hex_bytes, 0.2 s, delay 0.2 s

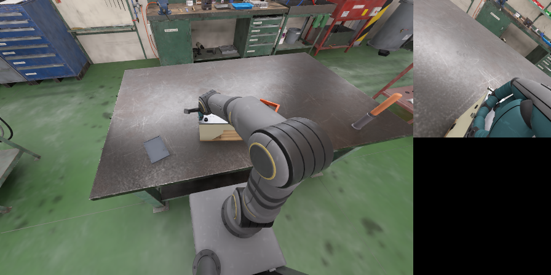R -31 487 479, -15 99 0, -2 0 100, 0, tips 16 35 90, 16 45 91, 6 38 52. Base. Camera 1389, 0 80 59, 100 0 0

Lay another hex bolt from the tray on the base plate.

800800800800800800FE6800800800800800800800800800800800800
